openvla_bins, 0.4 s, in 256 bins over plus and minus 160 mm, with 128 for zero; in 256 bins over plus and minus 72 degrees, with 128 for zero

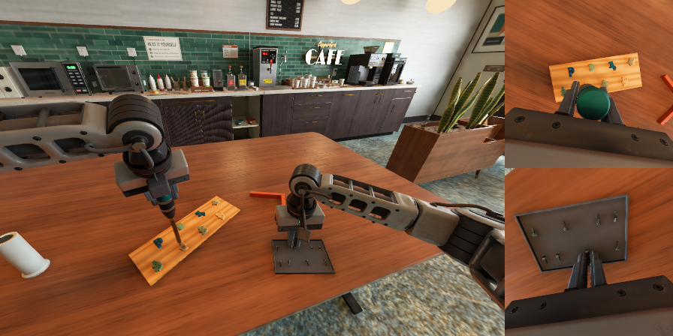R 116 208 493, 0 86 51, -100 4 -6, 7. L -201 65 402, -21 60 77, 86 -26 43, 33. Base. Head -10 31. Camera 445, 0 -86 -51

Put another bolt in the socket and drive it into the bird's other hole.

128 128 128 128 128 128 9 128 128 128 128 128 128 52 128 128 128 128 128
